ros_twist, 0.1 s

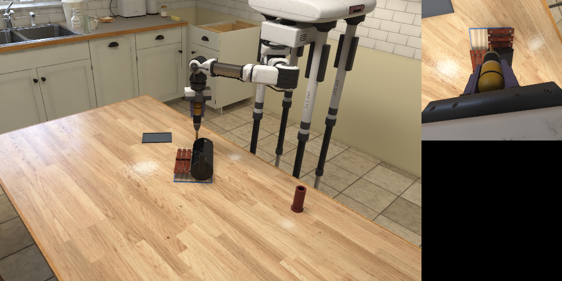R 649 -73 213, 0 0 -100, -86 51 0, 36. Base. Camera 1571 998 891, -60 -63 -50, -74 67 4

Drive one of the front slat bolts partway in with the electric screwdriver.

twist: {linear: {x: -0.004, y: -0.003, z: -0.005}, angular: {x: 0.00, y: 0.00, z: 0.00}}
gripper: {position: 0.000}
cmd_vel: {linear: {x: 0.000, y: 0.000}, angular: {z: 0.00}}
